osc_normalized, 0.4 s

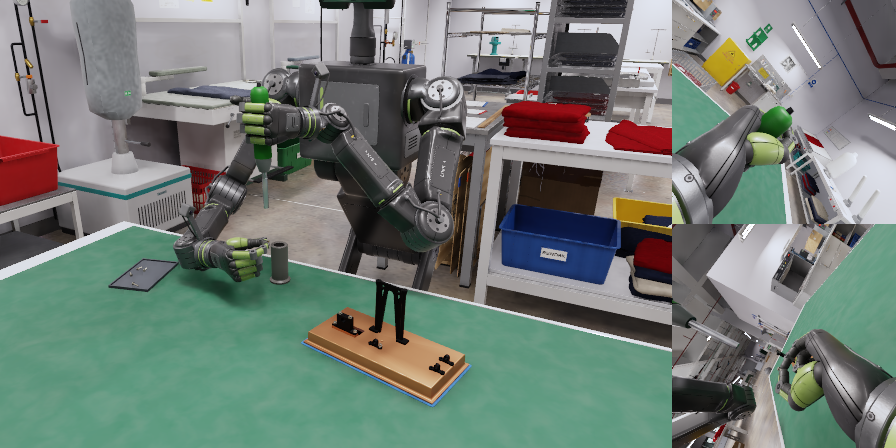R 448 3 137, -48 85 23, 87 50 0, 0, tips 17 39 106, 19 52 108, 6 43 71, -10 40 63, -22 40 57. L 483 -61 406, 49 -87 6, -86 -49 -12, 0, tips 36 -63 103, 20 -36 70, 5 -35 70, -9 -31 65, -22 -29 64. Base. Camera 1270 567 562, -83 -42 -36, -46 89 1

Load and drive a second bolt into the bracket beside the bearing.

[0.000, 0.000, 0.000, 0.000, 0.000, 0.000, 1.00, 0.000, 0.000, 0.000, -0.001, -0.006, -0.002, 0.000, 0.000, 0.000, 0.000, 0.000, 0.000, 0.000, 0.000, 0.000, 0.000, 0.000, 0.000, 0.000, 0.000, 0.000, 1.00, 0.000, 0.000, 0.000, 0.000, 0.000, 0.000, 0.000, 0.000, 0.000, 0.000, 0.000, 0.000, 0.002, 0.001, -0.007, 0.000, 0.000, 0.000]
